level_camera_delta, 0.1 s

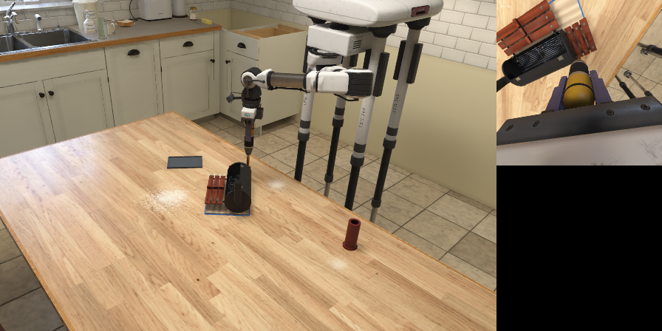R 30 681 1413, 0 100 0, 22 0 98, 36. Base. Camera 891, 2 50 87, 100 -4 0

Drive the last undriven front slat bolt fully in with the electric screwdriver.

R499502501500500500464 B500500500
